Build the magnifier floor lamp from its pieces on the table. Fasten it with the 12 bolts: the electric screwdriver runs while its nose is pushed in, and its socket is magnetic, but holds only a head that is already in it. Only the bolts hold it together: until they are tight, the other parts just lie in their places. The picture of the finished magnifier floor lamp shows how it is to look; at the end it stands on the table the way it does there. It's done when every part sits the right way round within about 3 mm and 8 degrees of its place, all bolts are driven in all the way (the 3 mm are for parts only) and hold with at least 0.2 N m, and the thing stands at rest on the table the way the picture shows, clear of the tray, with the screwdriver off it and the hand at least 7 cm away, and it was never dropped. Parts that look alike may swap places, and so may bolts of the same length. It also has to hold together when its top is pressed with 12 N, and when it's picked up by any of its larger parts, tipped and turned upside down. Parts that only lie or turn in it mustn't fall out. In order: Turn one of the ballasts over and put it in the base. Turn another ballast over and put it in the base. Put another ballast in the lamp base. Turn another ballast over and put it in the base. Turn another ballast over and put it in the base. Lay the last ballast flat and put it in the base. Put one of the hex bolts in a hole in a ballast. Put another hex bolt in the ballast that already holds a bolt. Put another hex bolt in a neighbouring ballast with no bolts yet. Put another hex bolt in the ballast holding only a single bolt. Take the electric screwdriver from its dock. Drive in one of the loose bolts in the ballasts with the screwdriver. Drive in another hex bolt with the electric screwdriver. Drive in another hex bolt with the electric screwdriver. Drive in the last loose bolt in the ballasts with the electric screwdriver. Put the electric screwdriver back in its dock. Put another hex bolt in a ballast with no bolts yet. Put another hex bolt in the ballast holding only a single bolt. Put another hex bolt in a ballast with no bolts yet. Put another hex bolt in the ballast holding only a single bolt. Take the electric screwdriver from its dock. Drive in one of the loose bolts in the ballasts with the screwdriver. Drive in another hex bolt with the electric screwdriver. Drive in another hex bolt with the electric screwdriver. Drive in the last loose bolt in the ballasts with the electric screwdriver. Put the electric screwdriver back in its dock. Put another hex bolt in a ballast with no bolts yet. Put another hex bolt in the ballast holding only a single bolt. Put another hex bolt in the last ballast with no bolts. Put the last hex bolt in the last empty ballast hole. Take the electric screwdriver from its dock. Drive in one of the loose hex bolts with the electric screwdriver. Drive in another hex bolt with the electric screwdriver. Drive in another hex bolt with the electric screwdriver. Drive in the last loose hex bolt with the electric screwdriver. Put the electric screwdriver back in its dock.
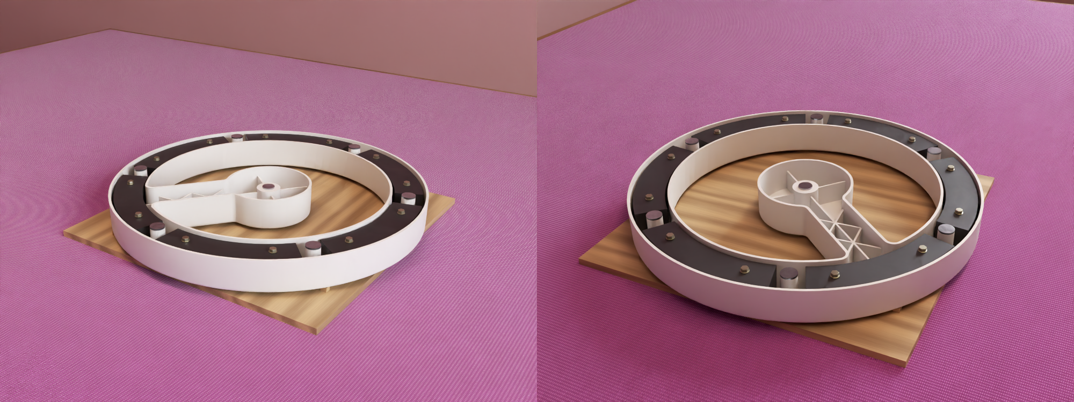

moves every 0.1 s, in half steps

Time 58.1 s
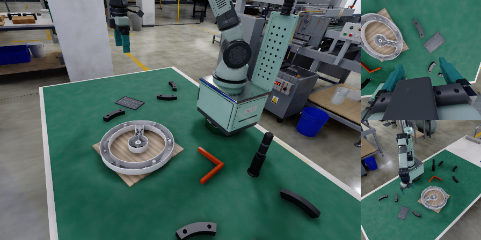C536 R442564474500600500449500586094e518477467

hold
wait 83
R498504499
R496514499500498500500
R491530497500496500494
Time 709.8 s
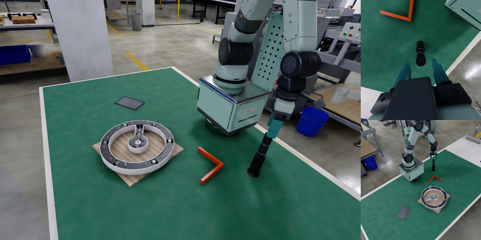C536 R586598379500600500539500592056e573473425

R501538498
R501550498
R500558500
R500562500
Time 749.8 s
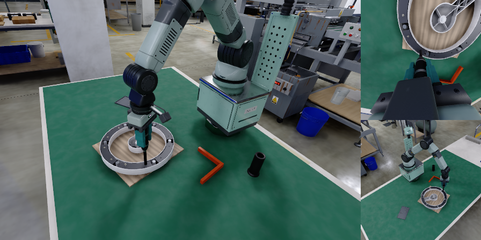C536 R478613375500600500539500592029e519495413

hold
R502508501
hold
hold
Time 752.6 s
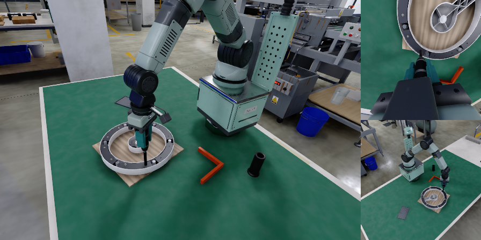C536 R478614375500600500539500592029e518495413

R499502502
R499494502
R499484502
R489478500
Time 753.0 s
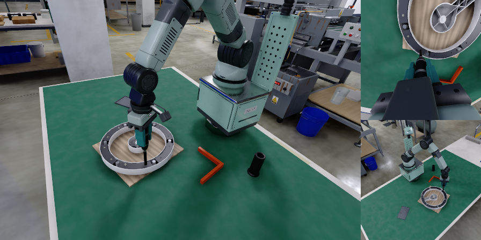C536 R478612376500600500539500592029e519494414

R469474497
R449482494
R432492494
R427498495
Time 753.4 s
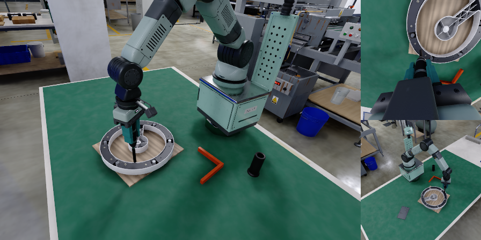C536 R466609375500600500539500592029e515497415

R441500493
R466500494
R484498496
hold
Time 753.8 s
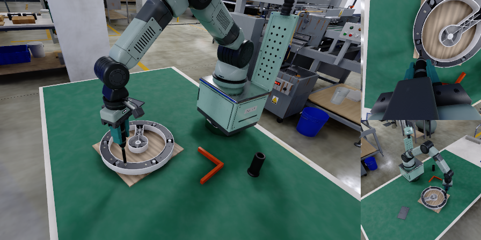C536 R460609374500600500539500592029e510501414

hold
hold
R500500500
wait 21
R500502500
R500506500
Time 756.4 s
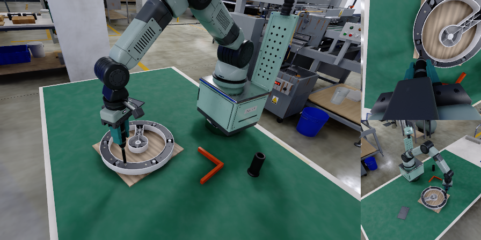C536 R460610374500600500539500592029e510501414

R500510500
R500510500
R500508500
R500506500
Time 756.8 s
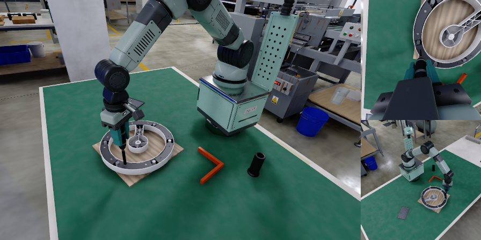C536 R460611374500600500539500592029e510502414

R500508500
hold
R500506500
R500508500
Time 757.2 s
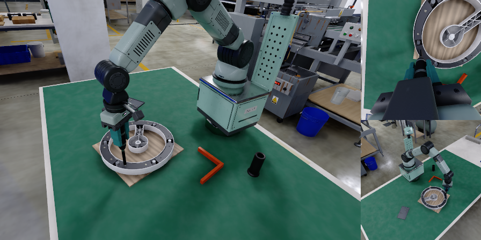C536 R459612373500600500539500592029e510503414

hold
hold
hold
R500506500
